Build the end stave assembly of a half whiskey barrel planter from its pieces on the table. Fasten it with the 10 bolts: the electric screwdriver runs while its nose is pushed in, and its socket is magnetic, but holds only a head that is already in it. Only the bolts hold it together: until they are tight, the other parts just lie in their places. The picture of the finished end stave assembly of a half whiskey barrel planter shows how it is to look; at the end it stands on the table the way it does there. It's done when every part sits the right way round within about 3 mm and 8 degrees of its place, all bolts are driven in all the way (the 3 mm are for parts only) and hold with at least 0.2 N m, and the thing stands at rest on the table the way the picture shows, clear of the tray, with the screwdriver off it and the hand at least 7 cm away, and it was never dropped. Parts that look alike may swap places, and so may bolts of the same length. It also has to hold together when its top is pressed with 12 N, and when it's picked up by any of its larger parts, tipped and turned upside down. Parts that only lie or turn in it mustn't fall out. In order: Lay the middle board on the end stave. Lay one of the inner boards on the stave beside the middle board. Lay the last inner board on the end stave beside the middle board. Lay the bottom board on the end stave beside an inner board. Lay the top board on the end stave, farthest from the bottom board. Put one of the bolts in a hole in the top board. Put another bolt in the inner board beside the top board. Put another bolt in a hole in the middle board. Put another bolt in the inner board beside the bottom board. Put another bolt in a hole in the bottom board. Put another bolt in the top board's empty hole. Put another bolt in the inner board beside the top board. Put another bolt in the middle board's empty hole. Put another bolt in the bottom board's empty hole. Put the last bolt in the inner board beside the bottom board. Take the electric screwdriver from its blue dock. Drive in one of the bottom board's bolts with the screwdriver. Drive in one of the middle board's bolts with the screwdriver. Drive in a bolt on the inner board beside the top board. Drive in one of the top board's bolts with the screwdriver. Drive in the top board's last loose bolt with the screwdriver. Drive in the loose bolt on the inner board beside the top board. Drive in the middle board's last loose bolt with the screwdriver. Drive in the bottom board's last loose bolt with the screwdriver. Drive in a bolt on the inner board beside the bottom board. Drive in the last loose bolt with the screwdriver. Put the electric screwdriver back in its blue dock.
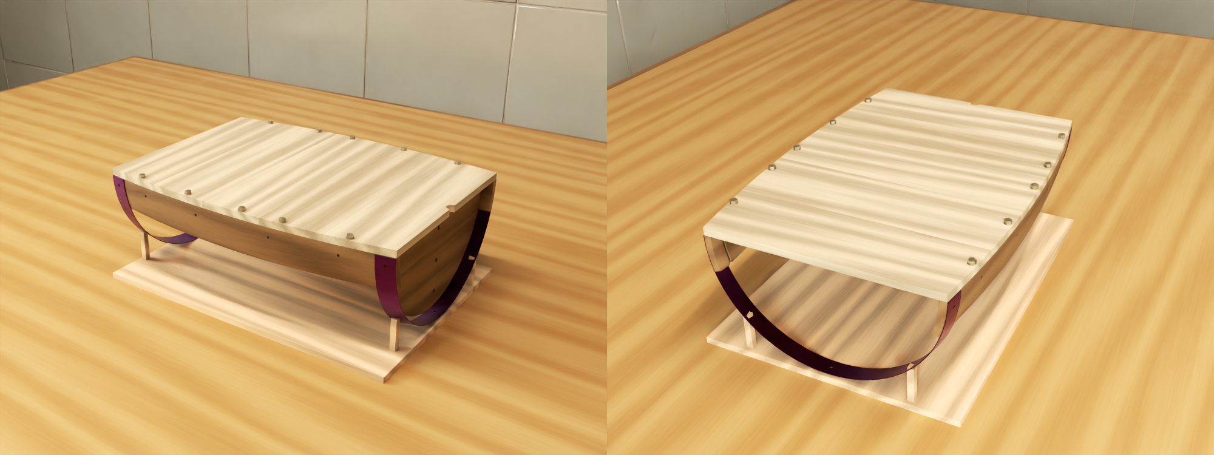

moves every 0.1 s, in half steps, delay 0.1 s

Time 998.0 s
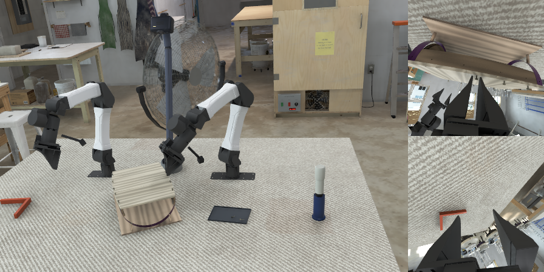C522 R330670609477586454541465416069 L441682608430567475534500406014

hold
hold
hold
hold
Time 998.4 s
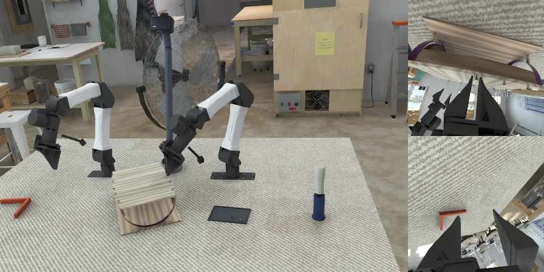C522 R330670609477586454541465416069 L441682608430567475534500406014

hold
hold
hold
hold
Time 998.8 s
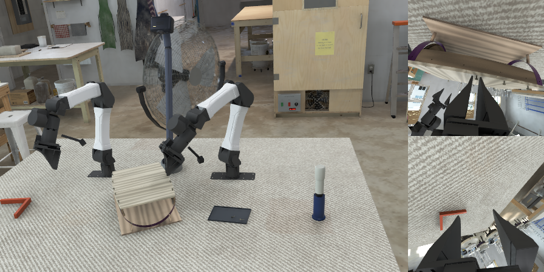C522 R330670609477586454541465416069 L441682608430567475534500406014

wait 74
L499496498
L504490498
L507484501
L513474502
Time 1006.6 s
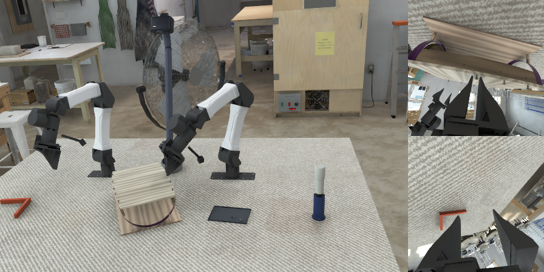C522 R330670609477586454541465416069 L442681608430567475534500406014

L517468498
L527478474500492491500
L541492446502482478500
L560506418504474466500
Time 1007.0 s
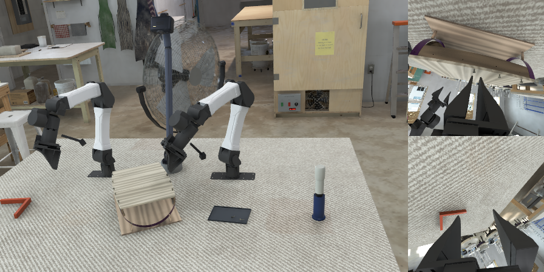C522 R330670609477586454541465416069 L446678604435570472538498407014

L575516400508468459500
L592522393510468456500
L601526397515468456500
L609534407517470456500
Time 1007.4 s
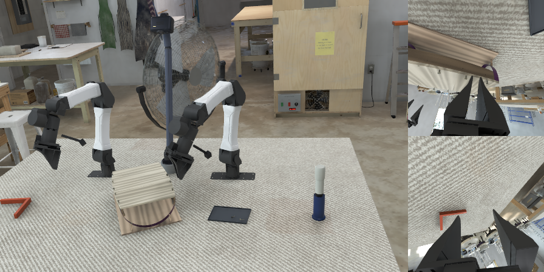C522 R330670609477586454541465416069 L460681587460585466553492416014

L612542417518472458500
L616554428520474462500
L617562439523476463500
L620566449525478466500
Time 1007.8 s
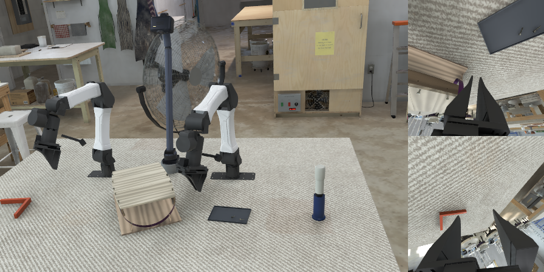C522 R330670609477586454541465416069 L479690574486595472563487424014

L619564459526478468500
L609556470526482472500
L594548481522486477500
L572540486516490484500
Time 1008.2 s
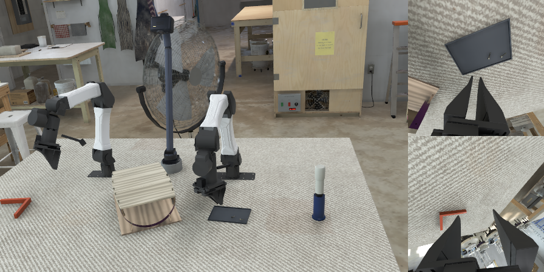C522 R330670609477586454541465416069 L497700568505599485569486429014

L551536489510492490500
L530534497508496493500
L520536503507498496500
L512534505
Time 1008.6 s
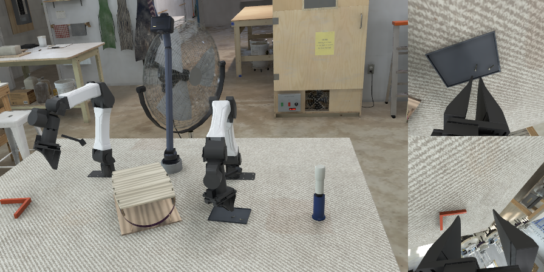C522 R330670609477586454541465416069 L504705566510599490571486431014

L507532505
L504524503
hold
hold
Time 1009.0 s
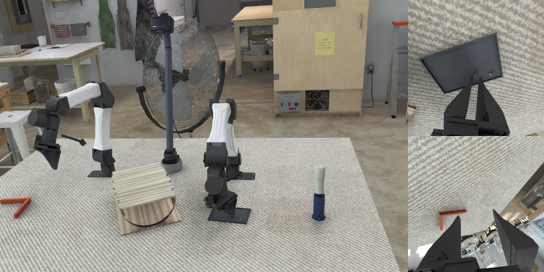C522 R330670609477586454541465416069 L504709567510599491571487431014

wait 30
L504508503
L502512504
L501518502502502499500
L503518501
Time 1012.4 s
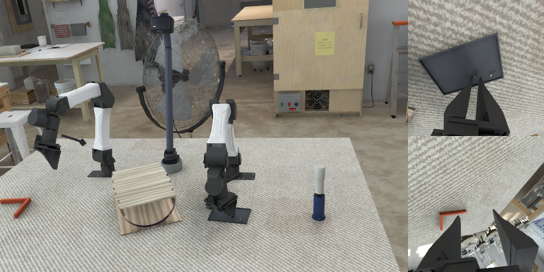C522 R330670609477586454541465416069 L504711567510599491571487430014

L503518501
L502516504
hold
L501506502
